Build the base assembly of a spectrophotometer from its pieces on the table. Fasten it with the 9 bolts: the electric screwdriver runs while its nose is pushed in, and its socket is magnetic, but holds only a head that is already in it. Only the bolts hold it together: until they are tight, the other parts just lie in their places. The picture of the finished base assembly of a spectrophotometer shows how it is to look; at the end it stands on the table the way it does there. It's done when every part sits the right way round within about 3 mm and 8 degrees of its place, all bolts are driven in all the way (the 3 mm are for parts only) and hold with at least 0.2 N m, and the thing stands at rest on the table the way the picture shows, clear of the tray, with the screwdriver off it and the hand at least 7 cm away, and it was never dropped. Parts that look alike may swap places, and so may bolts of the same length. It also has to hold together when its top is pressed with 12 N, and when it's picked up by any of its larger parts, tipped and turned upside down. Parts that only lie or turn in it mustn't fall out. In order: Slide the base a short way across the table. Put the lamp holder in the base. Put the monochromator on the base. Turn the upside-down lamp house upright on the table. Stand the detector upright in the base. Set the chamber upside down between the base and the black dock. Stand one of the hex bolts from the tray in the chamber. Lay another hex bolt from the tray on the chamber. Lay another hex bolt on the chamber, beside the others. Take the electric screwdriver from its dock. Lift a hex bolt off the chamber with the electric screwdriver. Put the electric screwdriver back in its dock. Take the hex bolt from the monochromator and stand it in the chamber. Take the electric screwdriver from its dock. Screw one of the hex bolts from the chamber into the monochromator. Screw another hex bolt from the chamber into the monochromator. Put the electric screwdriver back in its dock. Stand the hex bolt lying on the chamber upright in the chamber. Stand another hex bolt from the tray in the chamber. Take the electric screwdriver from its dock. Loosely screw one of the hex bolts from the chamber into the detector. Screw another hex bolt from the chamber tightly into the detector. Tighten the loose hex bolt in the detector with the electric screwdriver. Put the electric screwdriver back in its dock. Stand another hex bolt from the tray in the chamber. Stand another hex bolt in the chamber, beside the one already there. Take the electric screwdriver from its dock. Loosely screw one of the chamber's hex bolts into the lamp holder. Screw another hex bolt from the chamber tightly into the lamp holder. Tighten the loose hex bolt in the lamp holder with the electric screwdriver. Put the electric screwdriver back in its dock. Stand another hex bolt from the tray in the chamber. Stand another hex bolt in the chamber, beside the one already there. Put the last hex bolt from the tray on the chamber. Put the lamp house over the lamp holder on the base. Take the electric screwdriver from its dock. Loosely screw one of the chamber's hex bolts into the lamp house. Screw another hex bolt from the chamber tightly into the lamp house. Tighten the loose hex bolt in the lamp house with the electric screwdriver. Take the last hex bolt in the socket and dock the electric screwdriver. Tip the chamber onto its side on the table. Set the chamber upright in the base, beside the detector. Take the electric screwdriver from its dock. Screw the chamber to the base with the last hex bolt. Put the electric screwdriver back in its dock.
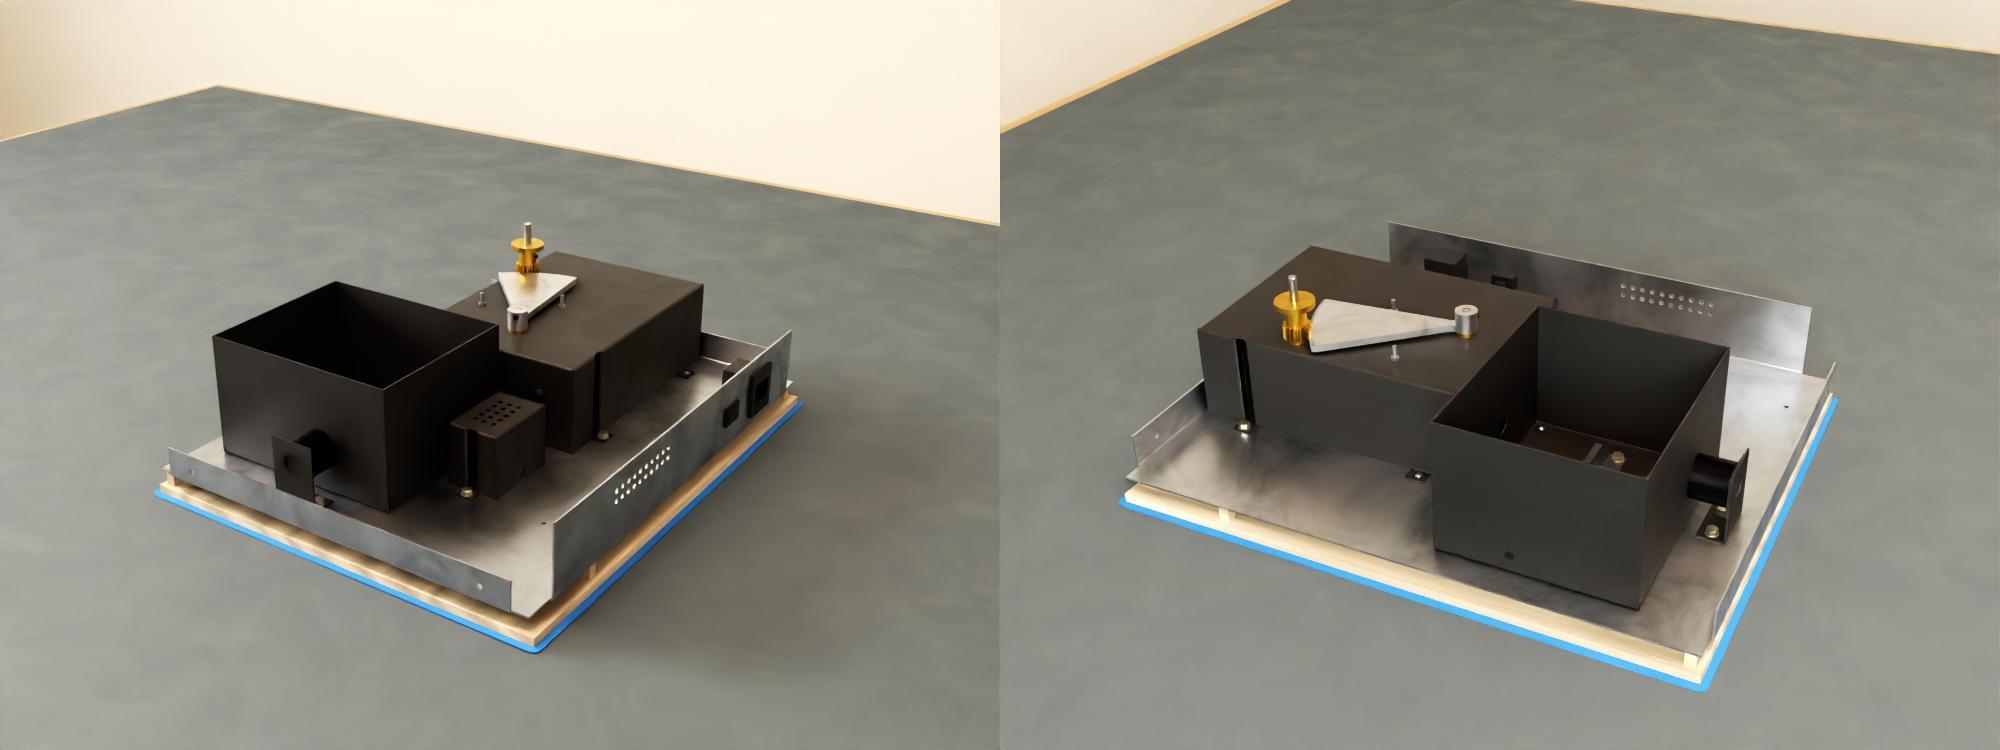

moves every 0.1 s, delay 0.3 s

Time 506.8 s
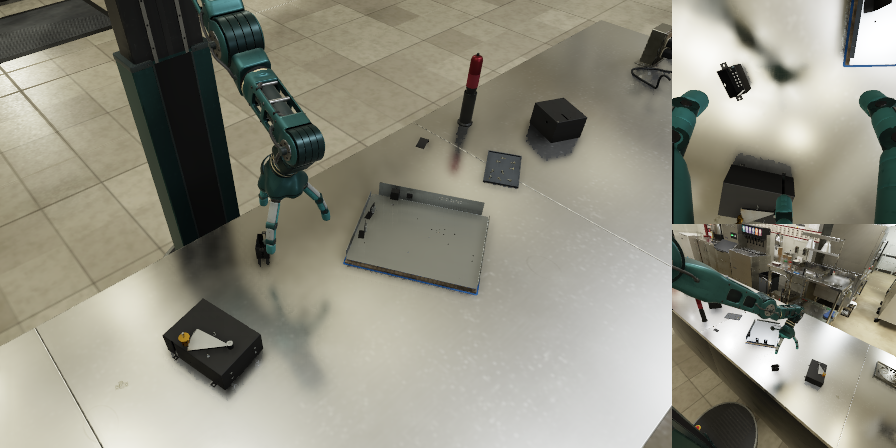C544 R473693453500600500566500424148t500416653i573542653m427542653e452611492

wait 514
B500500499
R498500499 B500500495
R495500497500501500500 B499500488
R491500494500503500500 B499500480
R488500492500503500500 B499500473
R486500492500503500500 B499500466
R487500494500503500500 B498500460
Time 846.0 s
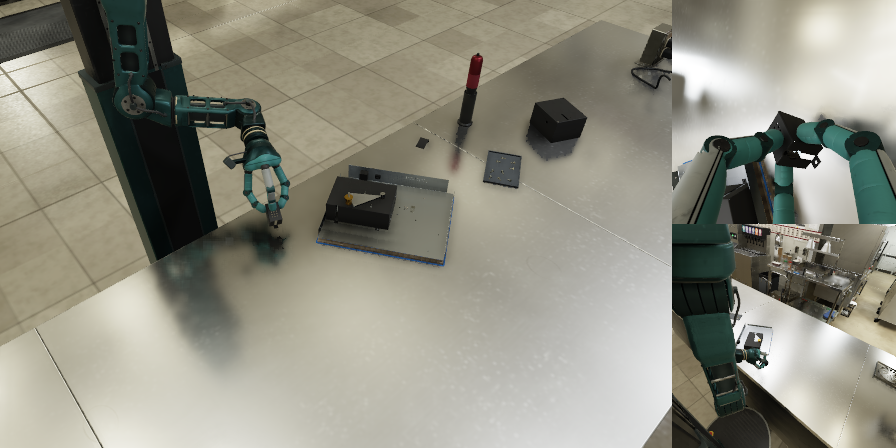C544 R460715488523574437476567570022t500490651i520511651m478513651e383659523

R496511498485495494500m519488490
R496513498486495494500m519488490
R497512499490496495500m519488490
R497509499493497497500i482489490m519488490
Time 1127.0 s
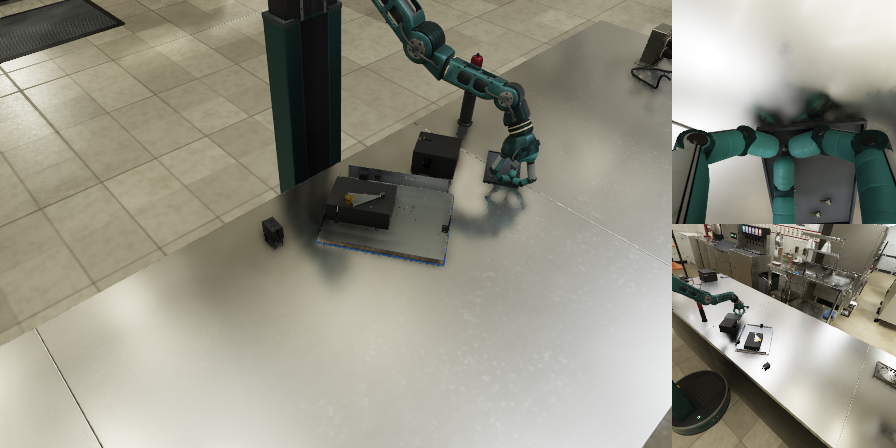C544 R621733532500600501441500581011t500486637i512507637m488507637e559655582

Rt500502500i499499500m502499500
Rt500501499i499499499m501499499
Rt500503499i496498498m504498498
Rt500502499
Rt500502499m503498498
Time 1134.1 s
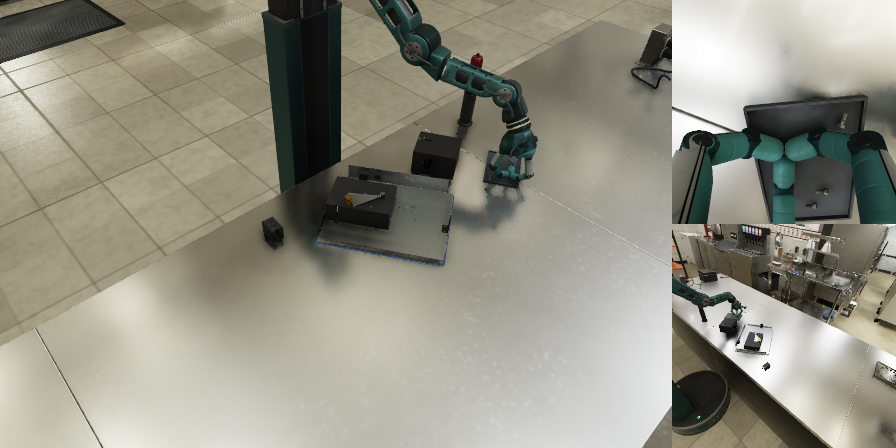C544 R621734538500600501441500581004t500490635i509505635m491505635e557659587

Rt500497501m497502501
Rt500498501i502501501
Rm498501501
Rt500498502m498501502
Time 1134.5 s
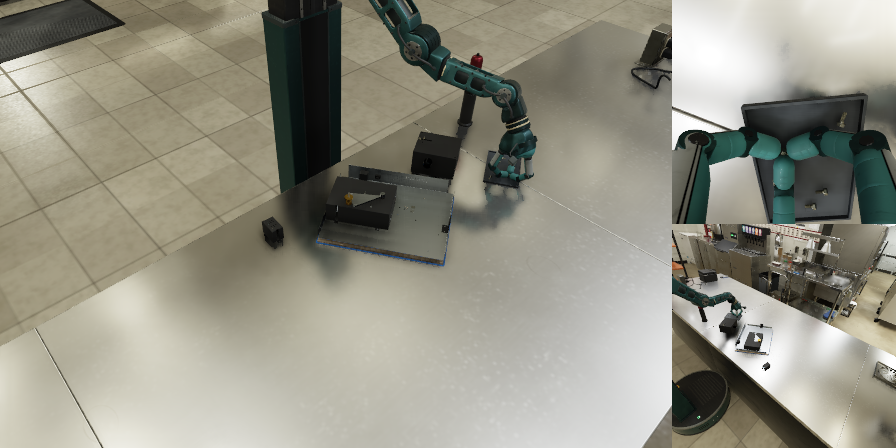C544 R621734538500600501441500581009t500487636i511506635m489506636e557659587

Ri502501502
Rt500501500i499500500m501500500
Rt500505497i493496496m506496496
Rt500509494i489493491m511493491
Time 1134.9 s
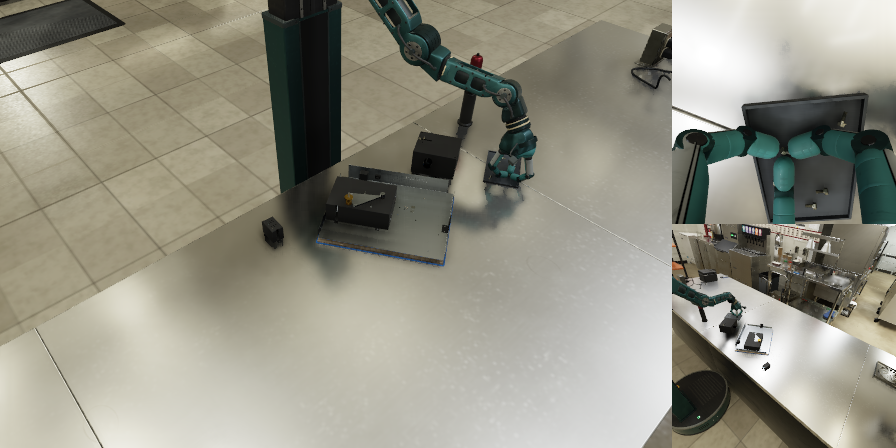C544 R621734538501600501441500581012t500486636i512507636m488507636e557659587

Rt500509494i488493491m512493491
Rt500505498i493496496m507496496
hold
Rt500506497i491495493m509495493
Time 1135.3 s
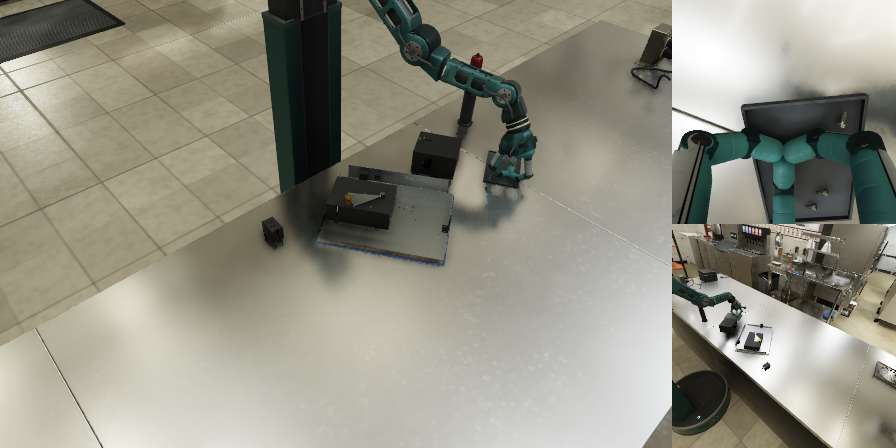C544 R621734538500600501441500581002t500491633i507504633m492505633e557659587

Rt500507496i490494492m511494492
Rt500508495i489494491
hold
hold
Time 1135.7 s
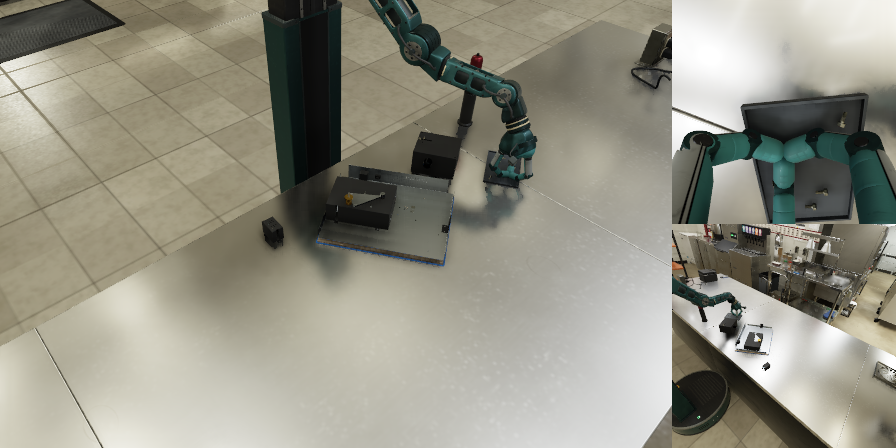C544 R621734538500600501441500581001t500491634i507504634m492505635e557659587

Rt500507495
hold
hold
Ri488493490
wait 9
Ri488493489
hold
Rt500507496
hold
hold
hold
hold
Rm511494492
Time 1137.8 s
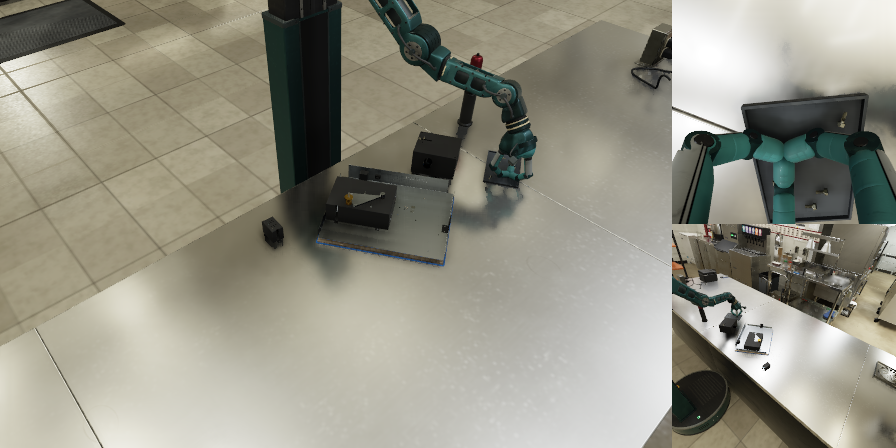C544 R621734538500600501441500581001t500491635i507504635m492505635e557659587

hold
Rm511494492
Rm511494492
Rm511494492
Rm511494492
Rm511494492
Ri488494488m511494492
Ri488494488m511494492
Ri488494488m511494492
Ri488494488m511494492
Ri487494488m511495492
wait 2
Rm511495492
Rm511495492
Rt500506496m511495492
Rm511495492
Rm511495492
Rm511495492
R500497500m511495492
R500491501m511495492
R499484501501502500500m511495492
R498478500502505499500i487494487m511495492
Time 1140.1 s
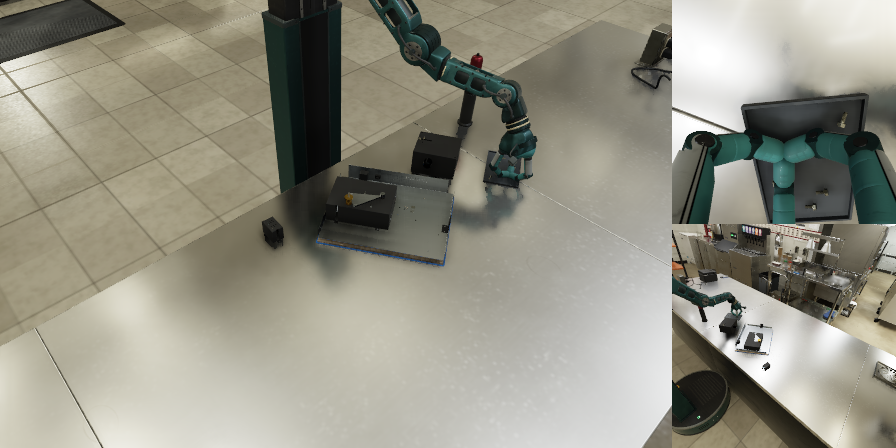C544 R621734538500600501441500581000t500492635i507504634m492505635e557659587

R497480499506514496500i487494487m511495492
R496487500510523494500i487494487m511495493
R494492500513528492500i487494487m511495493
R494492500513530492500i487494487m511495493
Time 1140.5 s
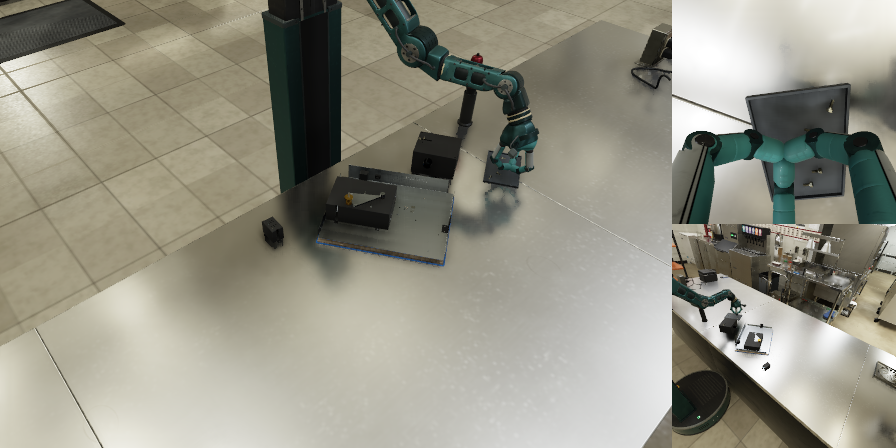C544 R621726539504600504449498586000t500492635i507504634m492505635e555661587

R494492500513530492500i487494487m511495493
R495491501513530492500i487494487m511495493
R494491502514530492500i487494487m511495493
R494491501514530492500i487494487m511495493
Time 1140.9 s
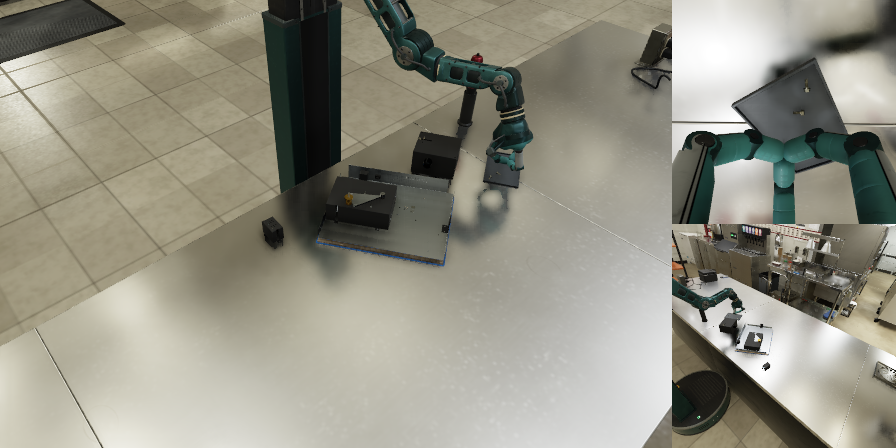C544 R619722539521596518489485598000t500492635i507504634m492504635e551662586

R494491501513530492500i487494487m511495493
R494491501513530492500i487494487m511495493
R494492502514530492500i487494487m511495493
R494492502514529492500t500506497i486494487m511495493
